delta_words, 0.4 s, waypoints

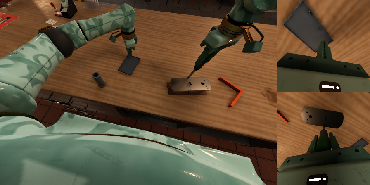R 267 295 279, 0 100 0, -92 0 -40, 35. L -57 437 472, -2 100 4, -26 -4 96, 2. Base. Camera 483, 0 91 41, 100 0 0

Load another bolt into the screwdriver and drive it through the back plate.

R down 3 ccw 1 close 10 L right 30 up 20 near 20 tipaway 14 cw 17 tipleft 12 close 2 B500501500
